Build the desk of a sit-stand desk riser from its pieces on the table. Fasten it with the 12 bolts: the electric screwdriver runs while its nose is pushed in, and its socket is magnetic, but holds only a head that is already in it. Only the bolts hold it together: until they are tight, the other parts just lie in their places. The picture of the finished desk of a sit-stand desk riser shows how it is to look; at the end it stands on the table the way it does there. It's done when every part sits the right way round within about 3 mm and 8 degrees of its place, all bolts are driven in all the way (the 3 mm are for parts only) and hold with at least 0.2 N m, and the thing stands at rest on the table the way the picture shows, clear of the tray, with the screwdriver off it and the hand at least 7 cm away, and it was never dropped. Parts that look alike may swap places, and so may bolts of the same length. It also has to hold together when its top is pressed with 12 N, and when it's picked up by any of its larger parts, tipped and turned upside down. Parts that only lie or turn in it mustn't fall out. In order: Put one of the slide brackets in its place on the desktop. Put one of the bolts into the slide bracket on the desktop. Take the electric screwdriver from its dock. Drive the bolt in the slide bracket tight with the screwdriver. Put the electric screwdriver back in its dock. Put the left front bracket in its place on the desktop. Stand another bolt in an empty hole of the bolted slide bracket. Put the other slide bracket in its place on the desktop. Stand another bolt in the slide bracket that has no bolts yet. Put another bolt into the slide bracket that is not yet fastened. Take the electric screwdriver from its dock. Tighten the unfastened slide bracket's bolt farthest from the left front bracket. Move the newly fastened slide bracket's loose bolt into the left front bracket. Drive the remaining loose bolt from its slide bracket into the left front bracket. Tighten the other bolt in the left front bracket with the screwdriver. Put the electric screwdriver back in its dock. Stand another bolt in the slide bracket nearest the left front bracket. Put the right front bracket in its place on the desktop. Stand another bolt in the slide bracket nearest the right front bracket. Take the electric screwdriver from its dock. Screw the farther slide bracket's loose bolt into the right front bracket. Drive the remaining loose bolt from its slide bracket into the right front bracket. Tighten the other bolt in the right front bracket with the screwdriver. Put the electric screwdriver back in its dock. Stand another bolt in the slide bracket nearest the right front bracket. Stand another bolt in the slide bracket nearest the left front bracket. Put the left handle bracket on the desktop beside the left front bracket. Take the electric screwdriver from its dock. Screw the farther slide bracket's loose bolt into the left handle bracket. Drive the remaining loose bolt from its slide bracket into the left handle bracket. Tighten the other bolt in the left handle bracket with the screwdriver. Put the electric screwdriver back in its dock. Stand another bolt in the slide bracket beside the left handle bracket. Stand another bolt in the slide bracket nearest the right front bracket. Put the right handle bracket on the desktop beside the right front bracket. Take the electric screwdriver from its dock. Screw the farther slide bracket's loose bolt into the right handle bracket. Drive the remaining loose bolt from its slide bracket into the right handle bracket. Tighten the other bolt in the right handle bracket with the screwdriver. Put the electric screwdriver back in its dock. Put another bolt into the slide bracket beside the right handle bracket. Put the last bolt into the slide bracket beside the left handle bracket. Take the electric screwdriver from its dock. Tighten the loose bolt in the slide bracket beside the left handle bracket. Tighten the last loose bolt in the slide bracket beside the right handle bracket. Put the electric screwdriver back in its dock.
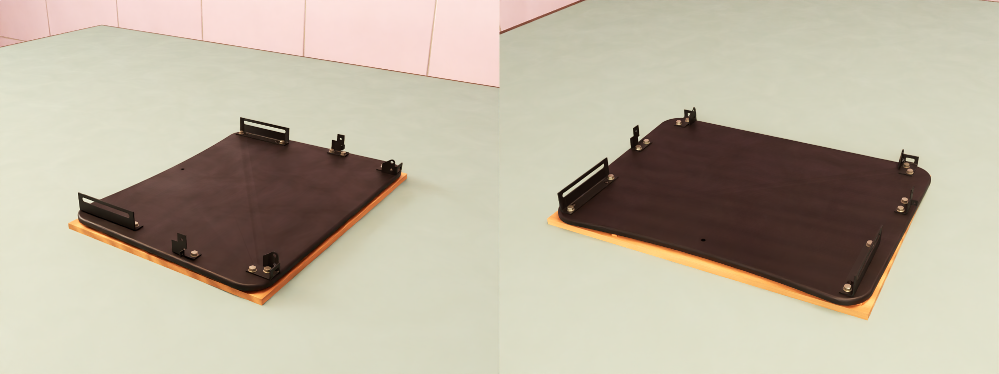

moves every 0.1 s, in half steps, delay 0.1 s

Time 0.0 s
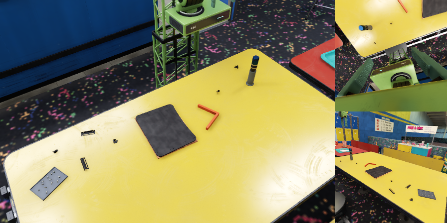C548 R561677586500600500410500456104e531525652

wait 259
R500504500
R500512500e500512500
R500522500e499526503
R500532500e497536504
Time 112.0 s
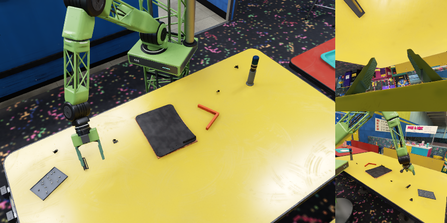C548 R408778423524576439593500536081e416630514

hold
hold
hold
hold
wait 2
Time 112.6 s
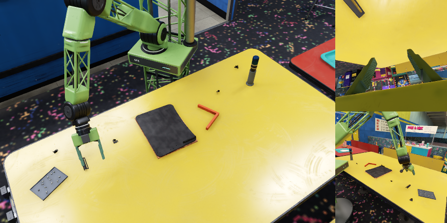C548 R408778423524576439593500536081e416630514

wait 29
R500500500500500500494
R489498501500496500500
R475498499498492501480
R452498496496486502500
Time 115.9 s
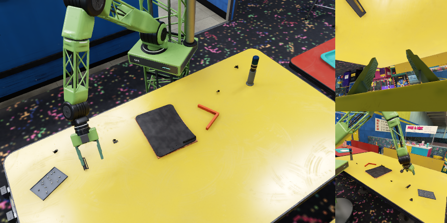C548 R407778423525576439592500538070e415630514

R433498494496478502481
R416502496497472504500
R409510495500468504479
R406514494503466505500
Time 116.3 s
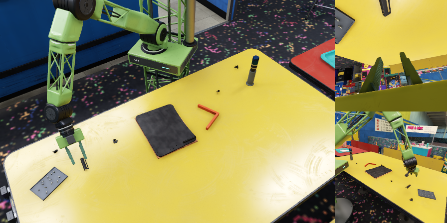C548 R391778422533575443584503554039e404635516

R405518492504466509481
R408520493506468513500
R412524493510468515500
R417528493512470516500
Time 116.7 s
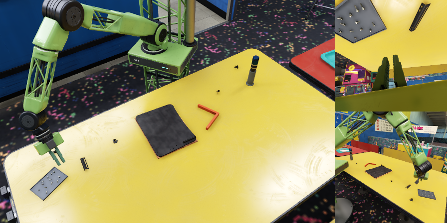C548 R371782421540580456568506573012e390645515

R417530493515472517500
R418534495516472519500
R422536495517474521500
R432534497517480521500
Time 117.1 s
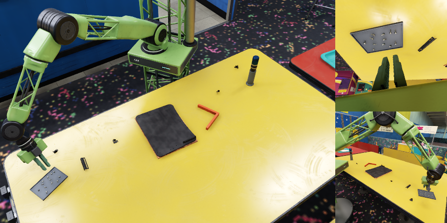C548 R353789420537589474549505587012e382658510

R445528500516484519500
R458524500511488515500
R472518498508492512500
R486512498505494506500
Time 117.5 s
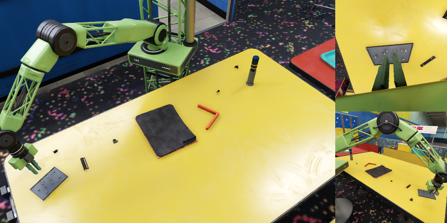C548 R342795420528595487539501592012e379669506

hold
hold
hold
hold
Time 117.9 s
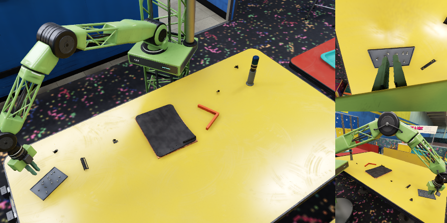C548 R341796420527596489537500593012e379671505

R500500500
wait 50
R500500500500502500504
R503496496496504497500
R505492491491506491500
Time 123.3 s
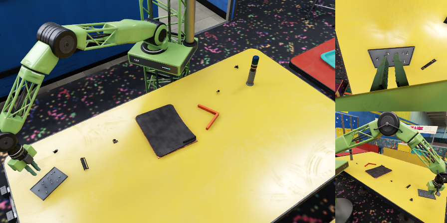C548 R341795420527596489538500592016e379671505

R507490488486510485500
R512492483484514481500
R514490482481516478500
R515490480480518476504
